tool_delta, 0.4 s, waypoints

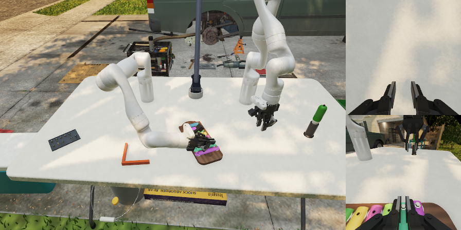R 161 741 711, 88 36 30, 32 1 -95, 8. L 415 679 755, 0 100 0, -33 0 95, 30. Camera 790, -2 62 78, 100 3 0

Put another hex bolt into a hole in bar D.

R499501500500500500515 L500500500
